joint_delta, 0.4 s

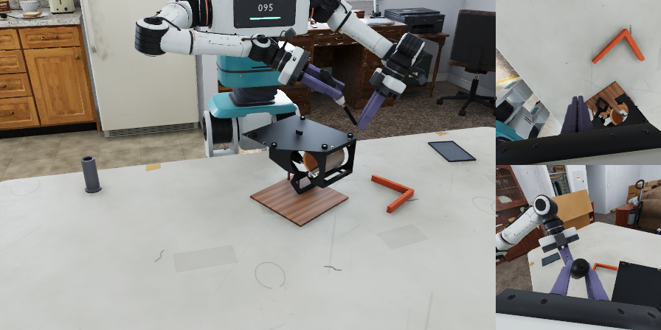R joints 86 26 -100 122 22 -36 89, 424 144 271, 41 81 -42, 77 -55 -32, 30. L joints 36 48 -27 103 84 -101 119, 430 231 157, -6 -43 -90, 99 -14 0, 2. Torso joints 385. Base. Camera 1528 -378 659, -86 20 -47, 23 97 0

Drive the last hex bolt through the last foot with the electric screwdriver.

R518513474479492588445471 L500500501501502501500498
